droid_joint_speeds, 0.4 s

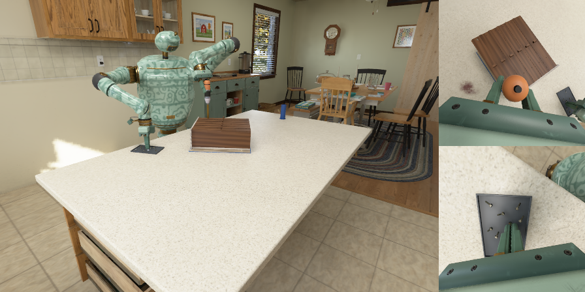R joints 102 32 -115 85 -109 77 139, 557 -197 775, 0 0 -100, -95 32 0, 2. L joints 149 37 -118 131 118 -94 136, 465 176 1043, 49 18 -85, 34 -94 0, 35. Torso joints 238. Base. Camera 1854 -268 1240, -88 33 -35, 35 94 0

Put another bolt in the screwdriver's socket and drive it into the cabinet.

[0.00, 0.00, 0.00, 0.00, 0.00, 0.00, 0.00, 0.97, 0.00, 0.00, 0.00, 0.00, 0.00, 0.00, 0.00, 1.00, 0.000, 0.000, 0.000, 0.000]
